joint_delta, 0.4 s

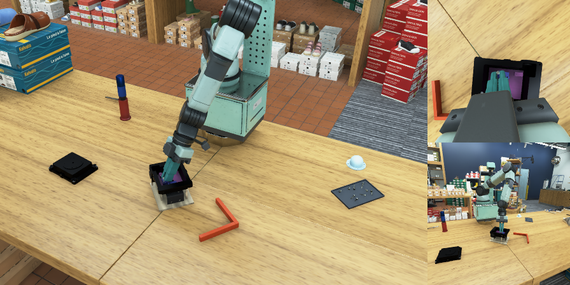R joints -42 52 -31 129 -9 -15 61, 435 12 90, 42 -22 -88, -46 -89 0, 6. Camera 1320 670 973, -72 -40 -57, -48 88 0

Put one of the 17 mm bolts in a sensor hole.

R501507502498502495501494
